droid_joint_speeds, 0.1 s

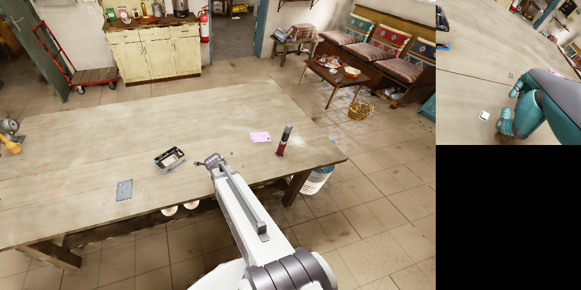R joints -2 68 42 -23 -37 45, 647 -2 30, 2 6 -100, 89 -45 -1, 7, tips 18 29 104, 18 66 105, 7 36 86, -8 32 78, -18 32 71. Torso joints 685. Base. Camera 30 150 904, 65 -19 -73, -27 -96 0

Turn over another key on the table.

[0.16, -0.09, -0.045, 1.09, 0.32, -0.84, 0.93, 0.000, -0.010, 0.005, -0.005, 0.024, 0.010, 0.000, 0.000, 0.000, 0.000, 0.000, 0.000, 0.000, 0.000, 0.000, 0.000, 0.000, 0.000, 0.00]
